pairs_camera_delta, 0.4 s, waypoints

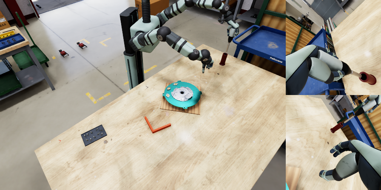R 446 -182 1249, 9 69 72, 69 -56 46, 49, tips 13 8 104, 20 71 105, 5 70 105, -8 34 55. L 685 -463 1363, 7 73 68, -82 -35 45, 27, tips 13 -20 104, 20 -59 105, 6 -60 105, -9 -36 47. Base. Camera 983, -7 -69 -72

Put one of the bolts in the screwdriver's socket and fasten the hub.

R: position x=+0 y=+0 z=+0 grip=+1 thumb thumb_x=+0 thumb_y=+0 thumb_z=+0 index index_x=+0 index_y=+0 index_z=+0 middle middle_x=+0 middle_y=+0 middle_z=+0 ring ring_x=+0 ring_y=+0 ring_z=+0 | L: position x=+0 y=-8 z=-8 rotation rx=+0.1 ry=+0.1 rz=+0.0 grip=-15 thumb thumb_x=+3 thumb_y=-29 thumb_z=-11 index index_x=-1 index_y=+11 index_z=-3 middle middle_x=-1 middle_y=+16 middle_z=-6 ring ring_x=+0 ring_y=+0 ring_z=+0 | base forward=+0 left=+0 turn_left=+0.0
